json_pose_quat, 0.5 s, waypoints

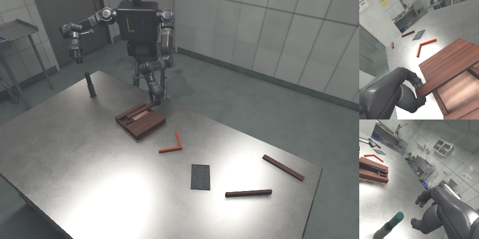R 487 -298 274, 30 7 -95, 93 20 31, 36, tips 15 21 124, 24 73 126, 6 72 125, -10 40 66, -21 39 60. L 638 190 83, 7 -7 -99, -68 -73 1, 21, tips 15 -28 124, 23 -64 125, 6 -64 125, -10 -42 56, -22 -42 51. Base. Camera 1836 427 1059, -73 -5 -68, -7 100 1
{"right": {"position": [0.487, -0.298, 0.274], "rotation": [0.098, 0.621, 0.768, 0.123], "gripper": 0.036, "thumb": [0.015, 0.021, 0.124], "index": [0.024, 0.073, 0.126], "middle": [0.006, 0.072, 0.125], "ring": [-0.010, 0.040, 0.066], "little": [-0.021, 0.039, 0.060]}, "left": {"position": [0.638, 0.190, 0.083], "rotation": [0.021, 0.929, -0.366, 0.046], "gripper": 0.021, "thumb": [0.015, -0.028, 0.124], "index": [0.023, -0.064, 0.125], "middle": [0.006, -0.064, 0.125], "ring": [-0.010, -0.042, 0.056], "little": [-0.022, -0.042, 0.051]}, "base": [0.000, 0.000, 0.000]}

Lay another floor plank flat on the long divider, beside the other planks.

{"right": {"index": [0.024, 0.072, 0.125], "middle": [0.007, 0.072, 0.125]}, "left": {"position": [0.639, 0.189, 0.079], "rotation": [0.020, 0.929, -0.366, 0.047], "gripper": 0.007, "thumb": [0.019, -0.058, 0.112], "index": [0.021, -0.048, 0.119], "middle": [0.005, -0.050, 0.119], "ring": [-0.010, -0.043, 0.056], "little": [-0.021, -0.042, 0.051]}}
